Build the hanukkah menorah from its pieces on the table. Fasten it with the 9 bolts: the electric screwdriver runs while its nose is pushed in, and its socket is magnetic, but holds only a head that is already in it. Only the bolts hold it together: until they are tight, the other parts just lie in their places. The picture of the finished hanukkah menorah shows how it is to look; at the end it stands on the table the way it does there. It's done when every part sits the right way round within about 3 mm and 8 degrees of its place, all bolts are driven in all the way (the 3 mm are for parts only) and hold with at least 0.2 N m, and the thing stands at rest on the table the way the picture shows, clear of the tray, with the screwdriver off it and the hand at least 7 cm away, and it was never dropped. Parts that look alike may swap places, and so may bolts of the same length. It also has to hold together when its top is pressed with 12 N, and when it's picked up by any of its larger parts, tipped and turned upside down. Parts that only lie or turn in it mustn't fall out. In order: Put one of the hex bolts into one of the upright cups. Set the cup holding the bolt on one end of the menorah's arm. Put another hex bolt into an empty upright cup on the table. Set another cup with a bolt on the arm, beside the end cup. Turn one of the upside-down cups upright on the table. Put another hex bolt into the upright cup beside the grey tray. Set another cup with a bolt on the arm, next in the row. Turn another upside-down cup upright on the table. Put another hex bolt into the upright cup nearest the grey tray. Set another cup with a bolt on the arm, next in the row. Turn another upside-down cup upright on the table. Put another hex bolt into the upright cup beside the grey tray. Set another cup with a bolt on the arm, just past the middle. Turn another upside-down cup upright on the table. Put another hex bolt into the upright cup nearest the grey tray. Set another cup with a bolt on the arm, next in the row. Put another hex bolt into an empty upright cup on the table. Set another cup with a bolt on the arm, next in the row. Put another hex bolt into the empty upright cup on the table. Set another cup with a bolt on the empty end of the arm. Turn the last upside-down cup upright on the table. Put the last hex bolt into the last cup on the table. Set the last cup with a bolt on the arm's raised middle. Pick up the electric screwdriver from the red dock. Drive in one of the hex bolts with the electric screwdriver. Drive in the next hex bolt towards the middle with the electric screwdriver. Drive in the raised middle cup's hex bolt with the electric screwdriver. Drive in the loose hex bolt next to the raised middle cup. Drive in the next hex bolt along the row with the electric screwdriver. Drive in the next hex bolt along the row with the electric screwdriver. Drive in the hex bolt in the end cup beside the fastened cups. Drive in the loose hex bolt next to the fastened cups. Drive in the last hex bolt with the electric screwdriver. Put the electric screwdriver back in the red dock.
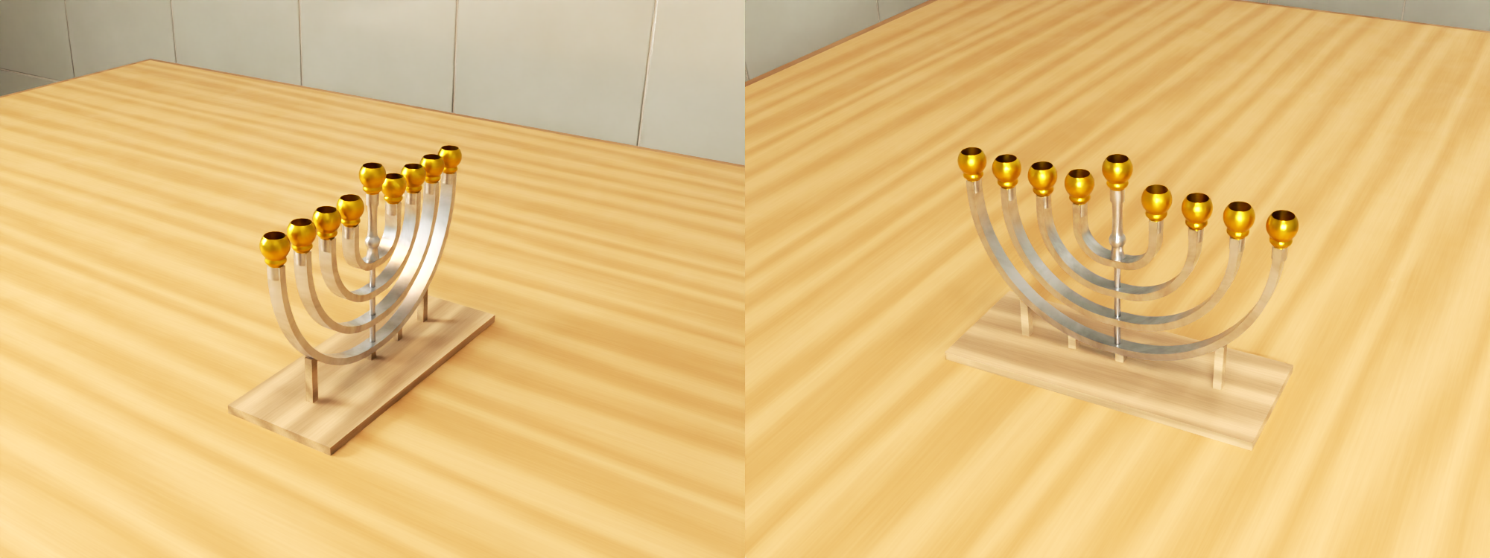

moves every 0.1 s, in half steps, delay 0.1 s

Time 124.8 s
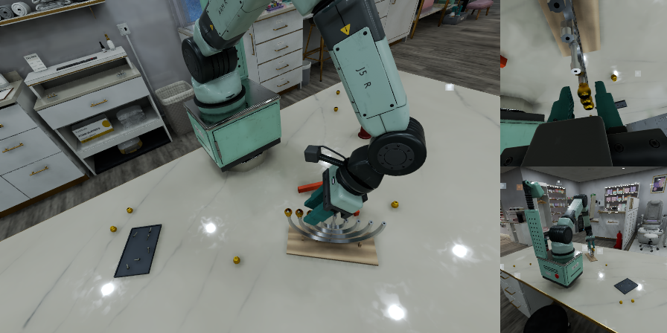C543 R514610323449585511478499402031e509496353

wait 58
R504492498
R508478499
R500458500500504498500
R484440505500510496500
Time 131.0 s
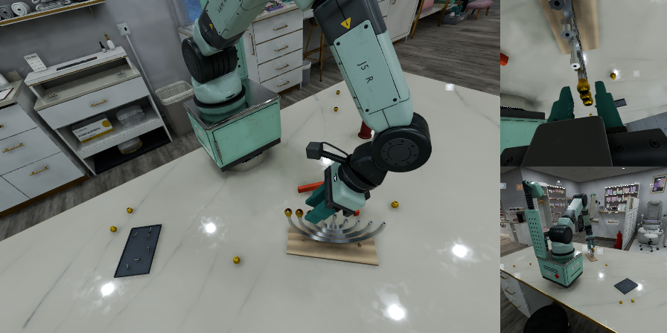C543 R515607323449585511478499402031e509495354

R451452508498524494500
R419484514497538490503
R396510516495546488500
R390518518493548487500
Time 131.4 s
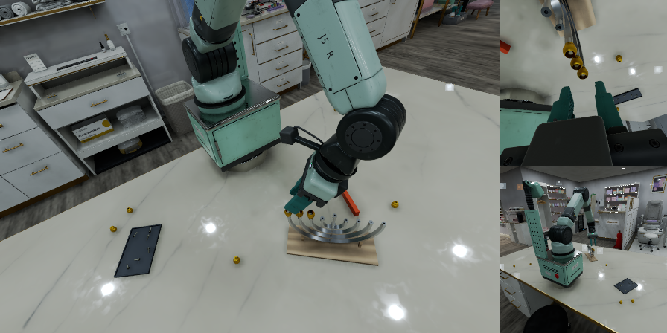C543 R502600325458589519458500409031e499486356

R394520518493548487496
R395522516493548489500
R395522516491546489500
R396520518489546491500
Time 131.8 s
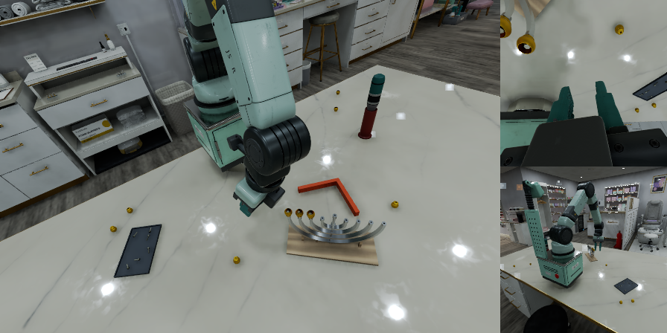C543 R480605329473593526430500429029e484481354

R394520520489548491500
R396522520488548493500
R392522520488548493500
R394524520486548495500
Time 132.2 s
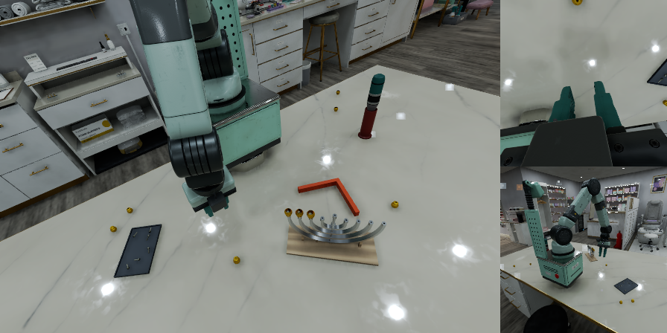C543 R458609333488596524409500458029e469478353

R396524520486548497500
R396522520486548497500
R394522520486548499500
R392524518484548501500
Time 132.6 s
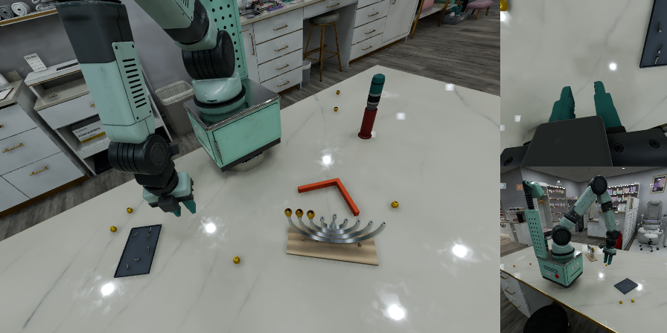C543 R436614337499599517400500492029e451479353

R395524516484548503500
R393524516486548503500
R392522518486548503500
R394520518488548505500
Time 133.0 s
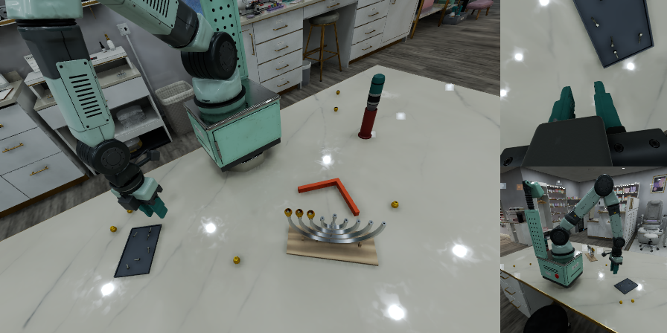C543 R410620341502600504405500532029e426484358

R393522516487548507500
R391524516487548507500
R393524514487548509500
R399522513489546509500
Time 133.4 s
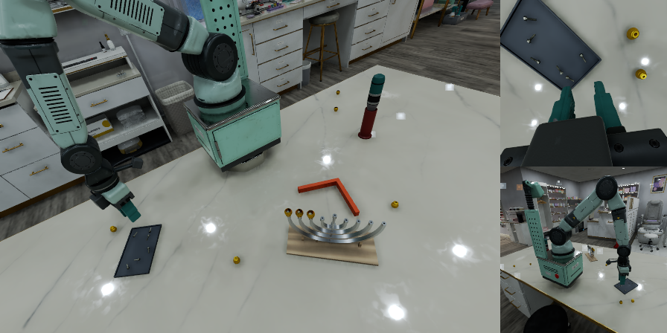C543 R390624344498600497419500559029e415488363

R413522512491540509500
R429524509493532508500
R452526504496522506500
R474524504498512504500
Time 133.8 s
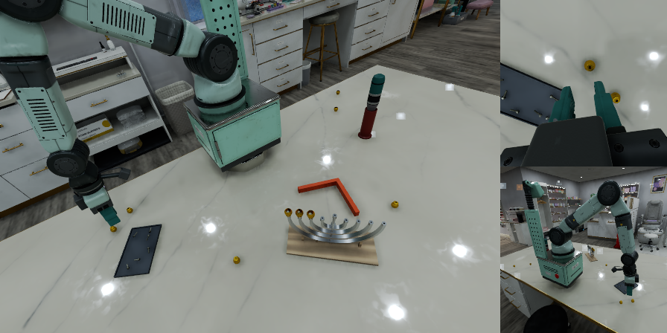C543 R372630346490599493440500580029e403496367

R490516501
hold
hold
R502500500
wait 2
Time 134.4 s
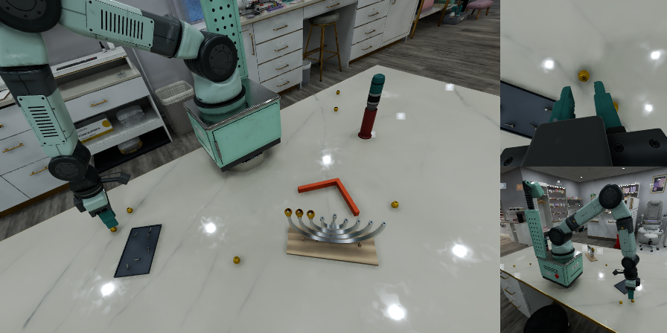C543 R371632347489599492441500581029e402497366

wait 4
R498506500
R496516500
R496524500498500500500
R496526500
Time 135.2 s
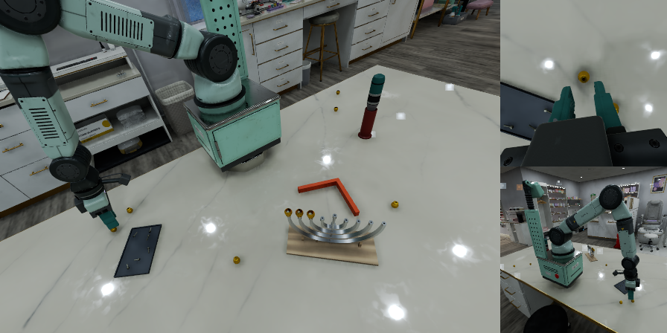C543 R371634347489599492441500581029e401499366

R496524500
R498520500
R498518500
R498516498500500502485
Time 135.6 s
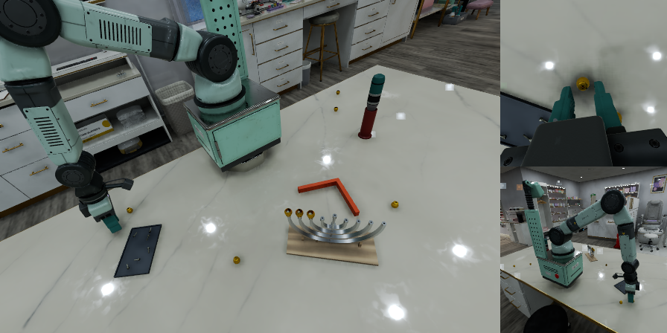C543 R370639347489599491441501581029e398503366

R498510498
R500504500500500500500
R500500500
hold
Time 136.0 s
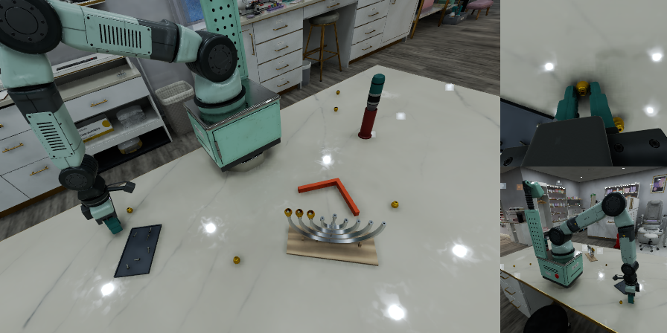C543 R370641346489599491441500581017e397505366

hold
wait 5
R504490498502500498500
R512478495504500494500
R537474487511502483500
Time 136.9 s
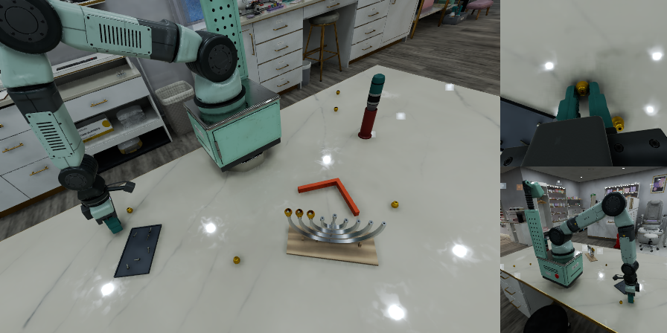C543 R370640346489599492441500581017e398504365

R568478479520504471500e546492453
R591486469529506460500
R599494467531506454500
R603498464534506452500
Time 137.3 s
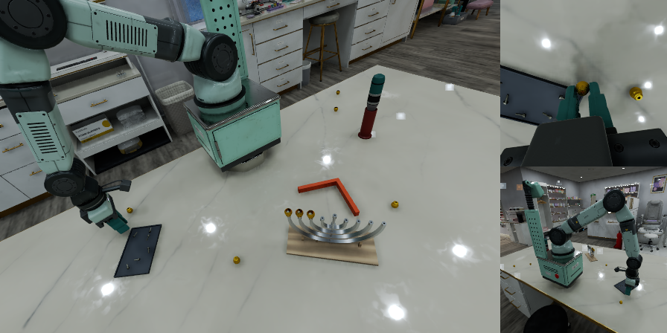C543 R383636342508600505443500582017e407503357

R603498462532506450500
R603498460532508448500
R601496461530508450500
R601498461530506450500
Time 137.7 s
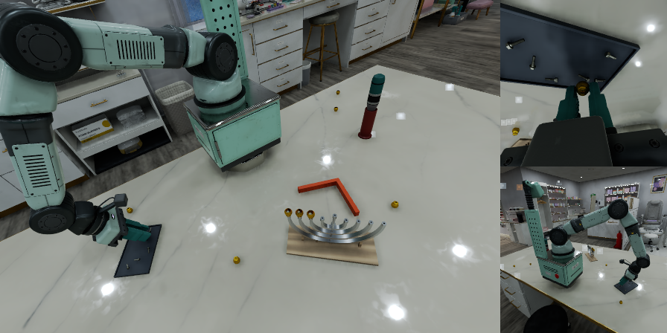C543 R404635334542587526447500585017e411514347

R599498463528506450500
R591498469526506454500
R582500472523506458500
R564504477516506467500
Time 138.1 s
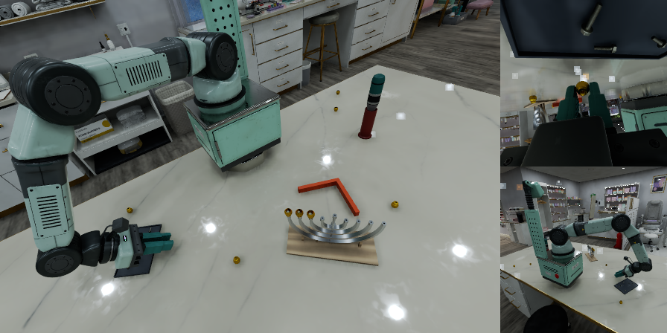C543 R424634327569560539451500587017e411531340

R547510483512504477500
R529514490507502486500
R518516495505502490515
R508510497502502496508
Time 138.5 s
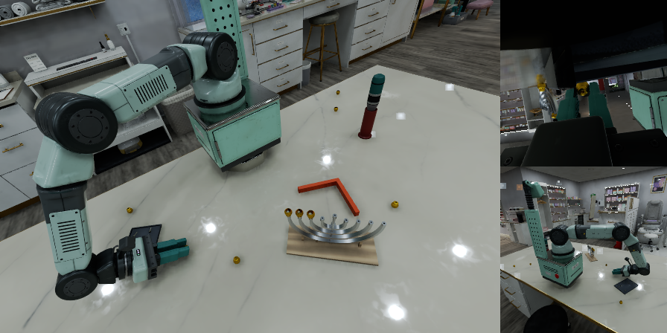C543 R435636323580543543453500588017e412544338

R502506498
hold
hold
hold
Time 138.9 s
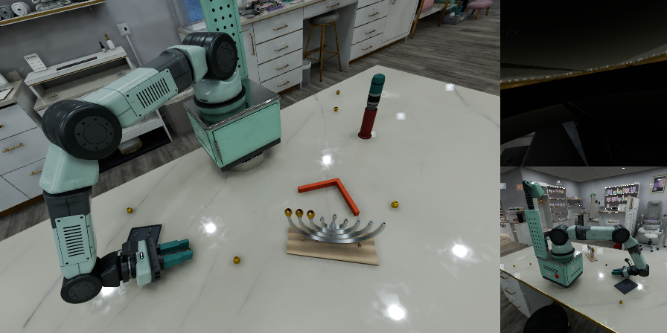C543 R436637322581541542454499589025e412547338

hold
hold
hold
hold
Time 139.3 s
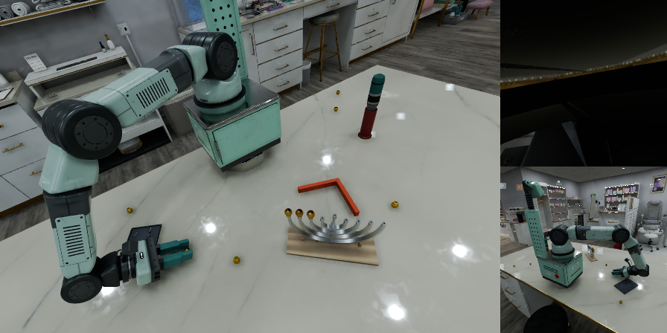C543 R436637322581541542454499589025e412547338

hold
hold
R500500500498500502505
R496498500493500514500
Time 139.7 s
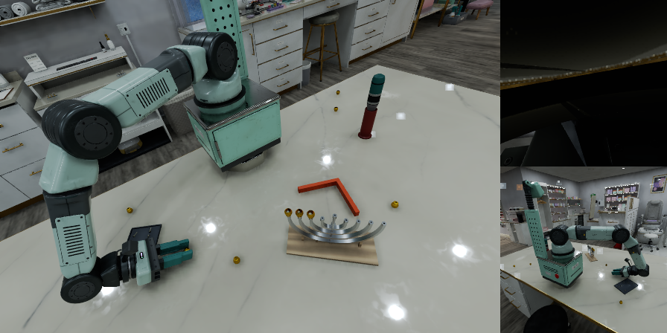C543 R436637322581541542454499589025e412547338

R492496497486500527500
R490496495477498544497
R488494493470498558500
R488492493467500564500
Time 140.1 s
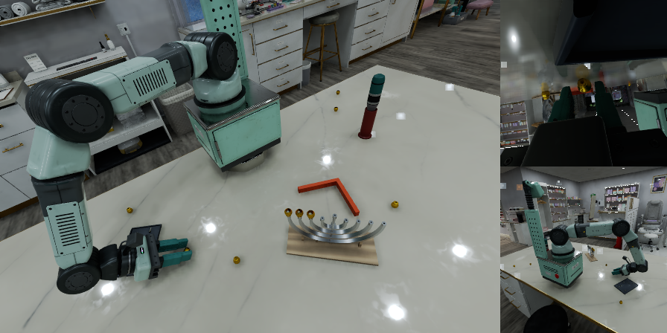C543 R435637322571559538454500589028e415533338

R488494495467500564500
R492496495467500564500
R494496496467500562500
R494496496467500562500
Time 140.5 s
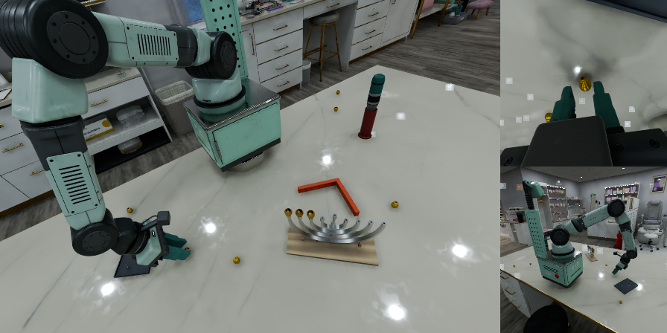C543 R433636321536591519454500589027e429508339

R492494497470500558500
R494494498477500542500
R496496498484500529500
R498500498493500514500
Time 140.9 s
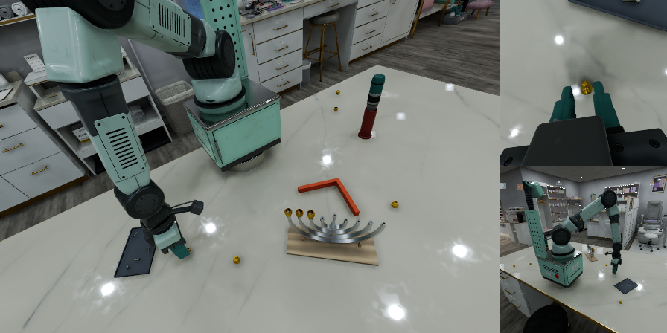C543 R432635320498600499453500589027e445497339

hold
hold
R500500500
hold
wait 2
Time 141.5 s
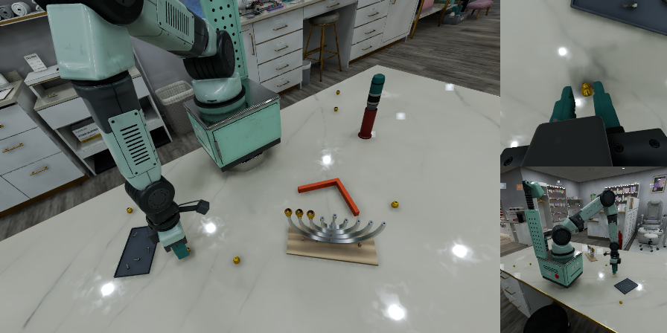C543 R432635320493600496453500589027e448497339

R500500500500500502500
R500500500498498506500
R500502500495498512500
R498502500491498519500
R500502502486496527500
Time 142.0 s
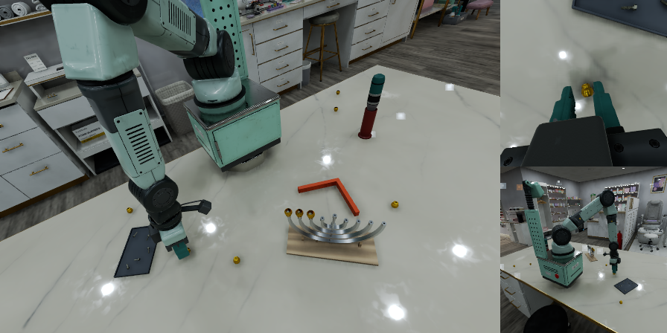C543 R432635320488599494453500588027e450497338

R500500502484496531500
R500500500482494533500
R498500500482494533500
R500500502482496531500
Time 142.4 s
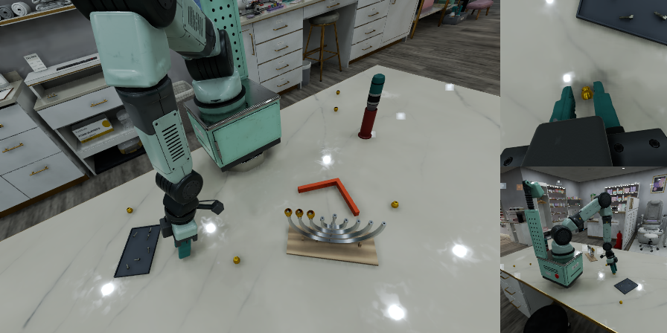C543 R431635320469593482450500587027e461500336

R502500502482496531500
R500500500482496531500
R500502502480494533500
R500502502480494531500
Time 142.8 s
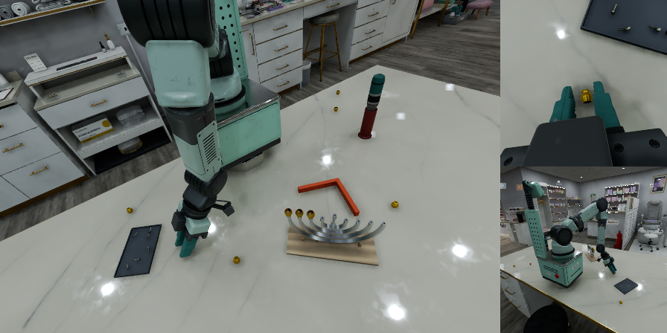C543 R431635320450581469447500585027e475507332

R500506502484496525500
R500510500489498517500
R502516500493498512500
R502516500
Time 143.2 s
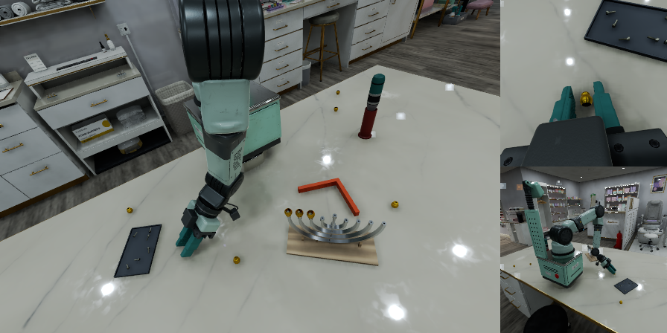C543 R431636321438566459444500583027e486519330

R500512500
R500506500500500500487
R500502500
hold
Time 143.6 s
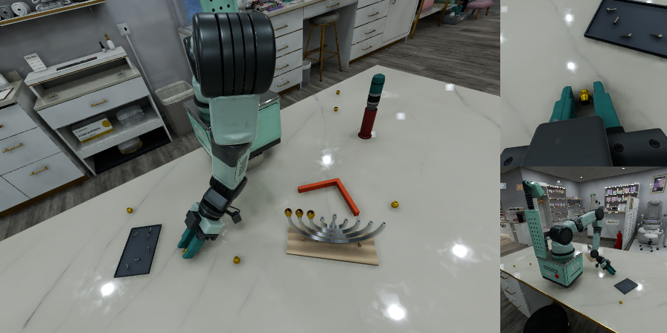C543 R431639321436564457444500583022e488523329

hold
hold
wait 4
Re543510511
R500500500500500498500
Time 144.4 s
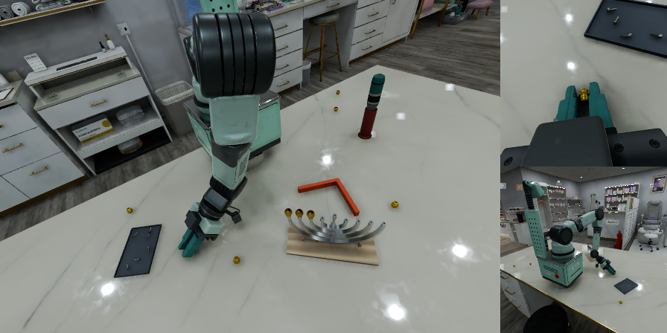C543 R431639321436564457444500583017e488523329

R502498500507500490500
R500496500513502481500
R500494498523500466500
R500494500531500454500
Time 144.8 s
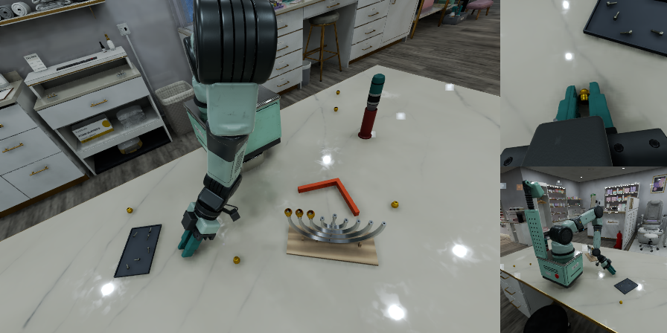C543 R432639321443573462444500583017e489520330

R498494500536500447500
R500498500536500445500
R500500500536500445500
R500502500536500447500
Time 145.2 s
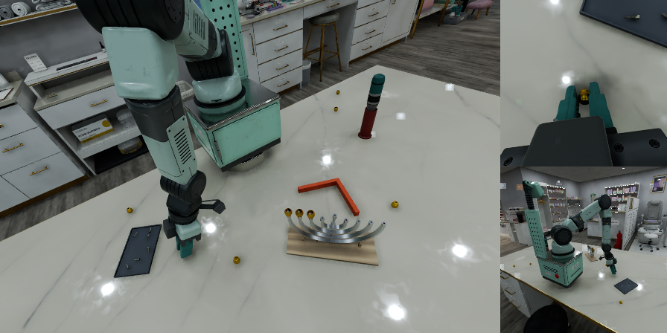C543 R432638321475595484444500583017e462502334

R500504500536500447500
R502504500536500447500
R502504500534500448500
R502504502530500452500
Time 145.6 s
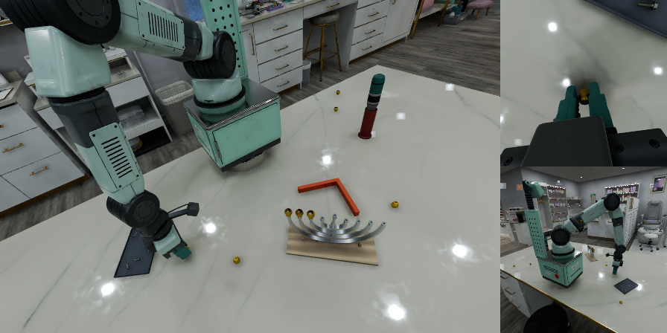C543 R432638321512599509444499583017e436502339

R502508500521500465500
R502510500511500481500
R500506500505500490500
R500502500502500496514
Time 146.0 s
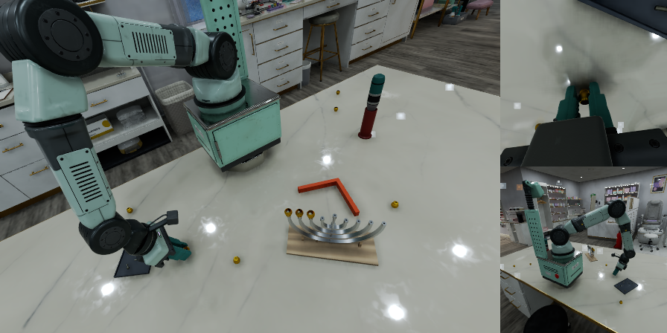C543 R432640321533592522444500583017e424511340

R500502498500500500510
hold
R500500500
hold
hold
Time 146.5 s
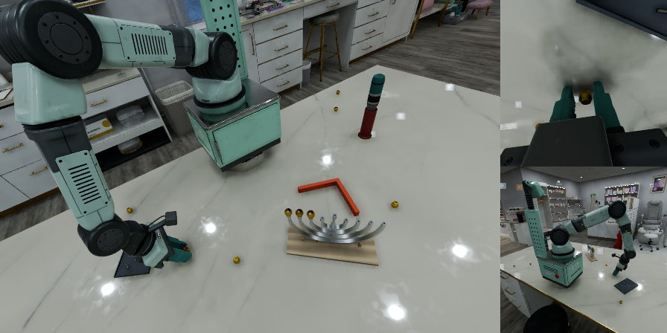C543 R432640321533592523444500583027e423512340

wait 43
R498492500
R494478498
R484464501498492504500
R469452508493482510500
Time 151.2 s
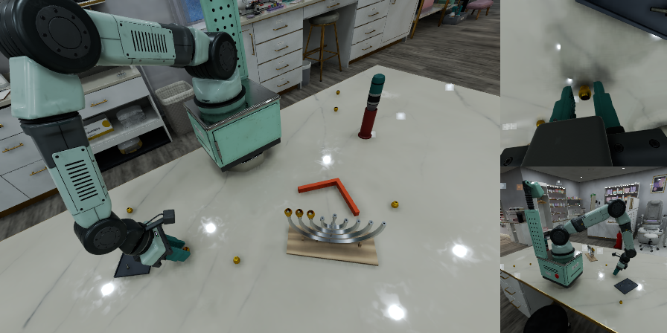C543 R431637321533592522443500582027e423510340

R455462517487470515500
R440480524483458519484
R434494529478452520500
R432496531477450518500
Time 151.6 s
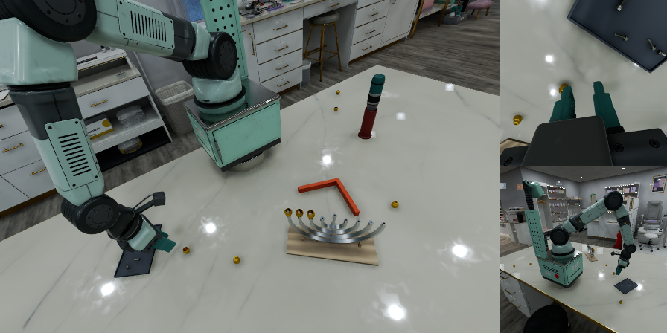C543 R421631325517597519425500566027e425501345

R432496531475452516500
R434496529473452516500
R438498529473454512500
R450502524477462508500
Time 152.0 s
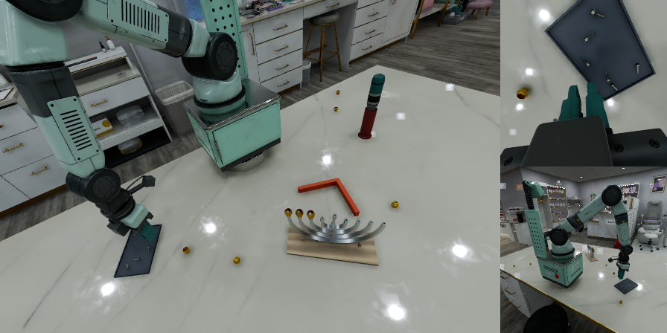C543 R406630331501600502406500535011e420495352

R464510519484474505500
R481514511492484503500
R492512505
R498506502
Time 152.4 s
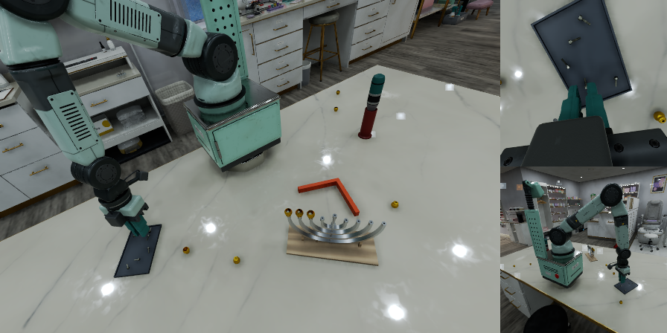C543 R400632335499600492402500518011e412495359

hold
R500500500498500500500
hold
R500500500
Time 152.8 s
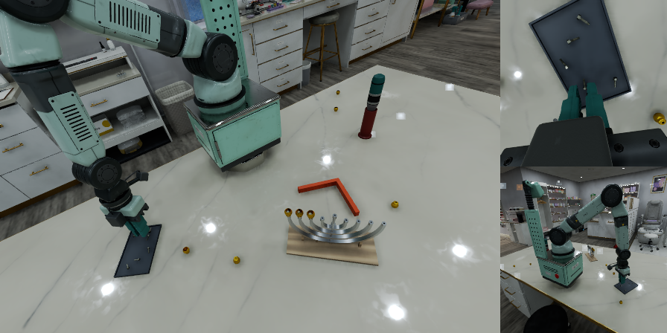C543 R400633335498600492402500518011e411495359

hold
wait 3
R500502500494500502500
R500502500486500503500
R500504500476500504500
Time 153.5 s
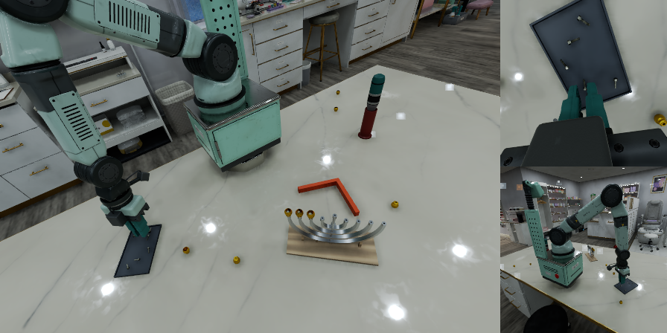C543 R400633335498599489402500518011e410495359

R500506498467500506500
R500506498464500505500
R500506500461500507500
R500506500461500507500
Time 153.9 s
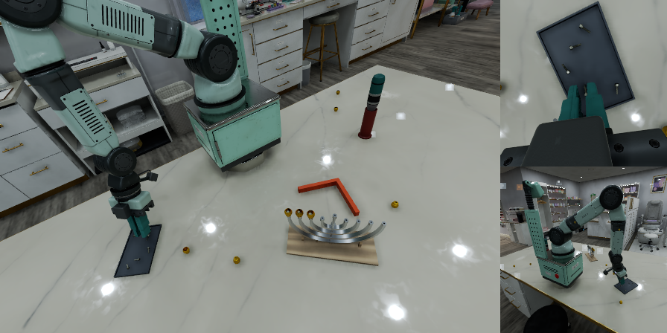C543 R400634334494594466402500518011e403497365

R500506500461500507500
R500506500461500507500
R500506498461500507500
R500508500464498505500
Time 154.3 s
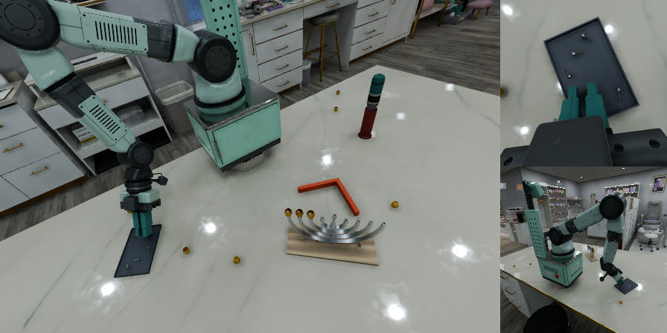C543 R400635334489580441402500518011e392506373

R500510500467498506500
R500512500476500504500
R500514502486500503500
R498510502494500502500
